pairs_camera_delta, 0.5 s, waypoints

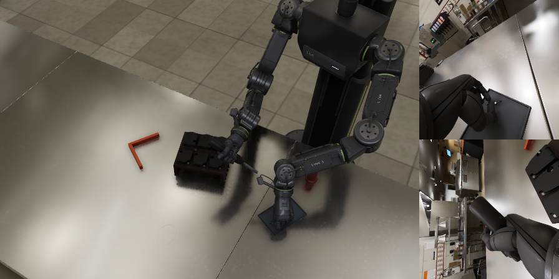R 56 66 1381, 0 53 -85, -75 56 35, 0, tips 30 55 85, 17 30 59, 4 29 59, -7 25 56, -18 25 53. L 231 291 1472, -8 65 76, -8 -76 64, 1, tips 15 -29 90, 15 -50 92, 6 -37 62, -8 -34 55, -18 -33 50. Base. Camera 1326, 0 -65 -76

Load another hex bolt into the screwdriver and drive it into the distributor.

R: position x=+0 y=+0 z=+0 rotation rx=+0.2 ry=+0.1 rz=-0.1 thumb thumb_x=-2 thumb_y=+4 thumb_z=-2 index index_x=+1 index_y=+8 index_z=-12 middle middle_x=+0 middle_y=+9 middle_z=-10 ring ring_x=-1 ring_y=+11 ring_z=-12 little little_x=+0 little_y=+10 little_z=-15 | L: position x=-13 y=+8 z=+10 rotation rx=+0.1 ry=+0.7 rz=+0.8 grip=-1 thumb thumb_x=+0 thumb_y=+0 thumb_z=+0 index index_x=+0 index_y=+1 index_z=+0 middle middle_x=+0 middle_y=+0 middle_z=+0 ring ring_x=+0 ring_y=+0 ring_z=+0 little little_x=+0 little_y=+0 little_z=+0 | base forward=+0 left=+0 turn_left=+0.0
